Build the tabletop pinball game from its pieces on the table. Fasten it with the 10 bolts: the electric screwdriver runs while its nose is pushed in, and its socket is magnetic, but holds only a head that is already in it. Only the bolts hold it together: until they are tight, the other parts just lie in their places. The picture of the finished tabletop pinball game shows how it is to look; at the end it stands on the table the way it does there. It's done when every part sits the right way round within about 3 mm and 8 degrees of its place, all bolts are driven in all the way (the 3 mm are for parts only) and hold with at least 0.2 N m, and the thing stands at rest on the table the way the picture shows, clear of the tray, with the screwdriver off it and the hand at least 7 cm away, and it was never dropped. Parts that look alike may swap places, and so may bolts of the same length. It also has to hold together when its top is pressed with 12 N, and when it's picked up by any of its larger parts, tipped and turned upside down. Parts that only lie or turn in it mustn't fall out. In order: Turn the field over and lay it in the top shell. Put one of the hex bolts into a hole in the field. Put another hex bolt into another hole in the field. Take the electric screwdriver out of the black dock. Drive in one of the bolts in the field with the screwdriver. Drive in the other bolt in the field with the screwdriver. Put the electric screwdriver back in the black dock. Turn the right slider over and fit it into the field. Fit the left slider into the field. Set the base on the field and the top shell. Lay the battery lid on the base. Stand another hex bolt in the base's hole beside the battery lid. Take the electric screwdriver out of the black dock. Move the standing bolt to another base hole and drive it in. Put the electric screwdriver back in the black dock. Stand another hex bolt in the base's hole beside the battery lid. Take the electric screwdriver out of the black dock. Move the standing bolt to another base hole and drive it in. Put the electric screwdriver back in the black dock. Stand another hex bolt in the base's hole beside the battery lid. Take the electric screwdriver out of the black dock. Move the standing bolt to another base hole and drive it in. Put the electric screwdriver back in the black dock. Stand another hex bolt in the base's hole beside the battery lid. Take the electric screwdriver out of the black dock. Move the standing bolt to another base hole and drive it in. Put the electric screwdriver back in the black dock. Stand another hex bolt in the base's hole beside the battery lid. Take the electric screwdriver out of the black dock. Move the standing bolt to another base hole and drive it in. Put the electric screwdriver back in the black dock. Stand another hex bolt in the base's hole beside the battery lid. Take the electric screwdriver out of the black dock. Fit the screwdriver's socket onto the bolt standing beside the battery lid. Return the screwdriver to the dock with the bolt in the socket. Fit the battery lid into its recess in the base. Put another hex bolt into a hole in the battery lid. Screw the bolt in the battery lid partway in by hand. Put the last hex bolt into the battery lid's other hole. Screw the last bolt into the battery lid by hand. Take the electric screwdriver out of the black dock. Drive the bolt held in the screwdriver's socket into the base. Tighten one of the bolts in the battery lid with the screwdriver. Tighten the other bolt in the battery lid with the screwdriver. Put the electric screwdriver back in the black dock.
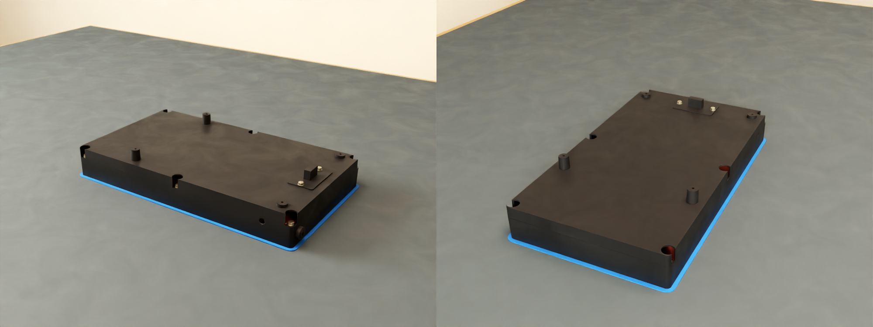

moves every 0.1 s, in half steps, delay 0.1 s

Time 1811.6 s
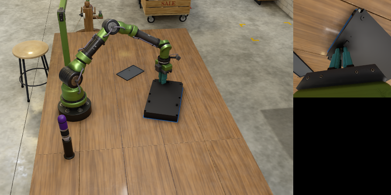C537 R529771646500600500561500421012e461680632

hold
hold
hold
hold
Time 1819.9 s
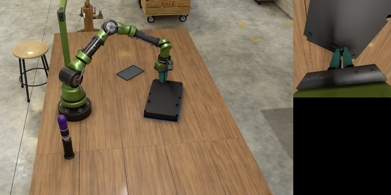C537 R530772650500600500414500450012e458686640

R495498496500426500500
R494498494500412500500
R496500492500402500500
R499500491500398500500
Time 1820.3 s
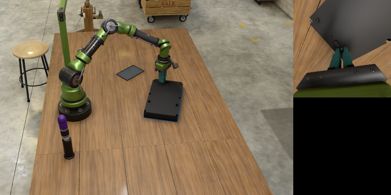C537 R529771649500600500450500413012e458683637

R499500491500400500500
R500500494500404500500
R502500492500412500500
R502500494500424500500e509490478
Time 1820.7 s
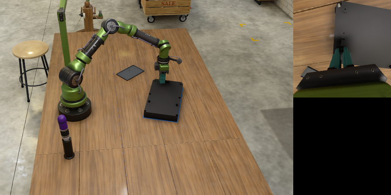C537 R529772647500600500523500403012e460681634

R502500494500442500500
R501500496500460500500
R501500498500480500500
hold
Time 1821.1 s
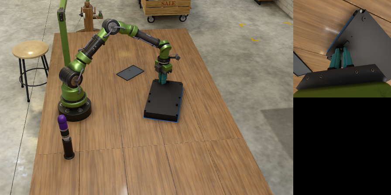C537 R529772646500600500564500423012e461680630

hold
hold
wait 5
R500500500500500500488
hold
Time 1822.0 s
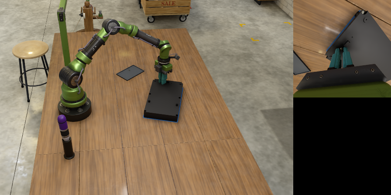C537 R529772645500600500566500424012e461680630

hold
hold
hold
hold
hold
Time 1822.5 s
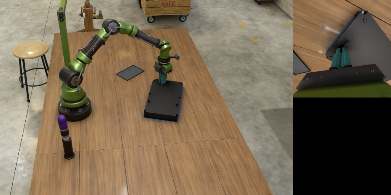C537 R529772645500600500566500424006e461680630

hold
hold
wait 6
R500502500
R499504502500514500500
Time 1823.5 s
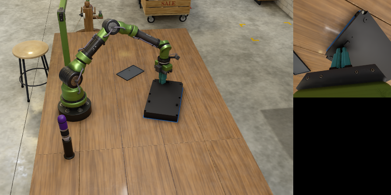C537 R529772645500600500566500424006e461680630

R497502503500534500500
R497504503500554500500
R496504505502570501500
R498504508500582500500
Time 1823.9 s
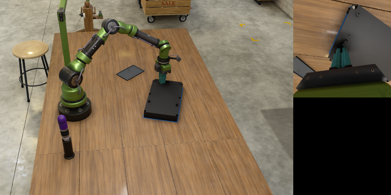C537 R529772646500600500540500408006e460680632

R497504510499588502500
R499504510499594502500
R501504511500598500500
R501504509500596500500
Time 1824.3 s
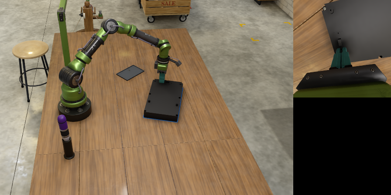C537 R529772648500600500473500404006e459682636

R504504508502592501500
R504504506500582500500
R505504504500568500500
R503504503500544500500
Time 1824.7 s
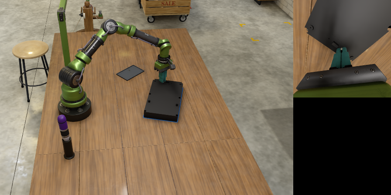C537 R530772650500600500420500440006e458685639

R502504501500518500500
R500504500500504500500
hold
hold
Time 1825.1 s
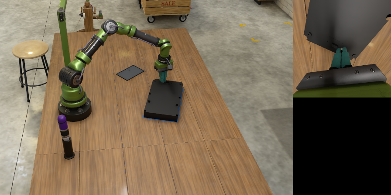C537 R530772650500600500413500451006e458686640

hold
hold
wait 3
R500502500
hold
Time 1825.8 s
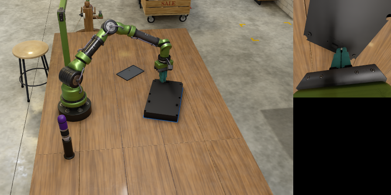C537 R530772650500600500413500451006e458686640

hold
R500502500500500500514
R500502500500500500506
hold
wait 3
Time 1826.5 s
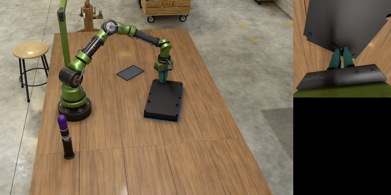C537 R530772650500600500413500451014e458686640

R500498500500498500500
R500498500500480500500
R499498497500454500500
R497498495500430500500
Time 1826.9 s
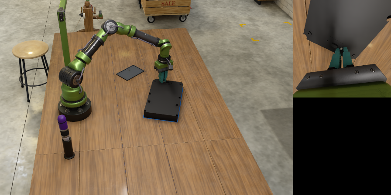C537 R530772650500600500416500446012e458686640

R496498494500414500500
R496498492500406500500
R497500491500400500500
R499500491500400500500e508484475
